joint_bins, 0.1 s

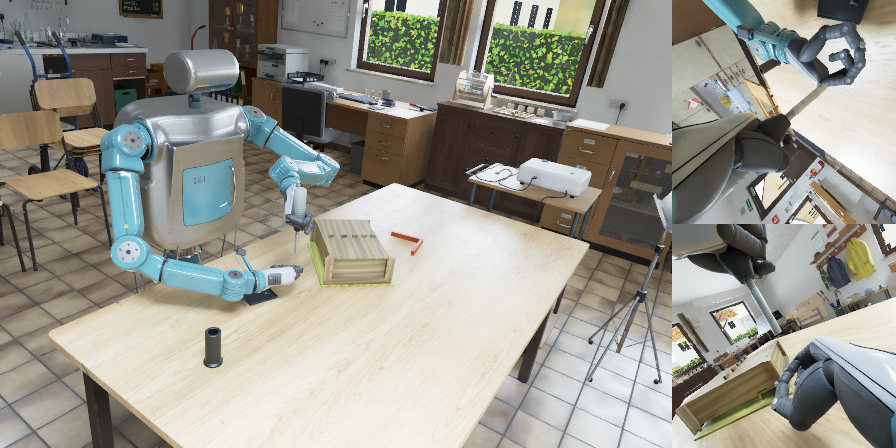R joints 35 21 -51 77 126 -35 -21, 461 47 89, -35 91 -24, 91 38 13, 0, tips 17 38 106, 19 51 108, 6 44 66. L joints 68 29 -71 122 14 -69 -35, 550 33 262, 94 18 -29, -8 95 31, 0, tips 37 -65 102, 20 -34 73, 5 -34 71. Torso joints 290. Base. Camera 1308 -997 841, -51 76 -40, 80 59 10

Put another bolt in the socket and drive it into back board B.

128 123 135 117 138 116 127 0 128 128 128 128 128 128 128 128 128 128 128 128 128 128 128 128 0 128 128 128 128 128 128 128 128 128 128 128 128 128
